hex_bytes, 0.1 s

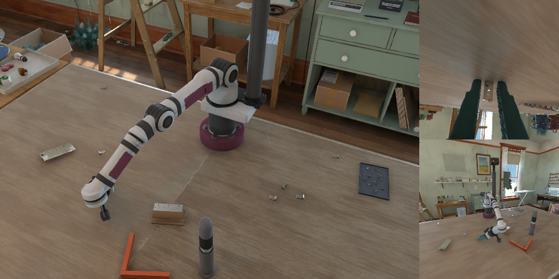R -363 944 840, -18 64 74, -97 -1 -23, 21. Camera 1718, -1 67 75, 100 1 0

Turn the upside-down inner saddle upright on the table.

7E28017D4800800800A93
